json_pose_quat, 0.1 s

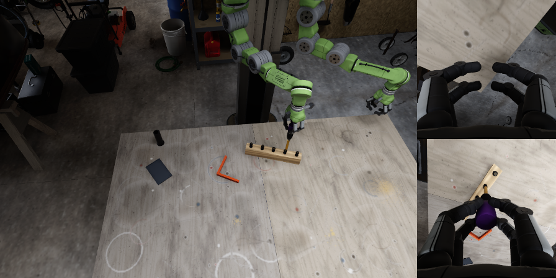R 602 36 284, 2 4 -100, 94 34 3, 7, tips 19 -12 145, 18 11 145, -18 11 145, -18 -13 146. L 409 588 136, -1 0 -100, -86 -51 1, 16, tips 18 16 131, 18 -16 131, -18 -16 131, -18 16 131. Base. Camera 1354 -345 1286, -59 -3 -81, 5 100 -7
{"right": {"position": [0.602, 0.036, 0.284], "rotation": [0.002, -0.574, -0.819, -0.022], "gripper": 0.007, "thumb": [0.019, -0.012, 0.145], "index": [0.018, 0.011, 0.145], "middle": [-0.018, 0.011, 0.145], "ring": [-0.018, -0.013, 0.146]}, "left": {"position": [0.409, 0.588, 0.136], "rotation": [0.002, 0.869, -0.496, -0.003], "gripper": 0.016, "thumb": [0.018, 0.016, 0.131], "index": [0.018, -0.016, 0.131], "middle": [-0.018, -0.016, 0.131], "ring": [-0.018, 0.016, 0.131]}, "base": [0.000, 0.000, 0.000]}

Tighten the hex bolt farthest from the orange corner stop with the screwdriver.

{"right": {"position": [0.601, 0.036, 0.294], "gripper": 0.000, "thumb": [0.017, 0.002, 0.138], "index": [0.025, -0.013, 0.132], "middle": [-0.011, -0.011, 0.134], "ring": [-0.011, 0.011, 0.134]}, "left": {"rotation": [0.002, 0.869, -0.495, -0.003], "thumb": [0.018, 0.015, 0.131], "ring": [-0.018, 0.015, 0.131]}}
